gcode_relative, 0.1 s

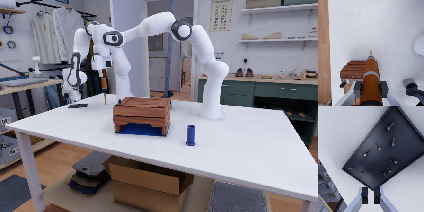R 253 -746 47, -2 -8 -100, 21 97 -8, 10. L 417 -261 318, 1 -2 -100, -97 -23 0, 31. Camera 1372 523 468, -88 -38 -29, -39 92 -1

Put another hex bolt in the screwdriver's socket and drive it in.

T1 G91 G1 X-1.0 Y-6.2 Z-1.5 A-1.1 B0.9 C-4.4 S10.0
T2 G91 G1 X0.1 Y0.0 Z0.0 A0.0 B0.0 C0.0 S0.0
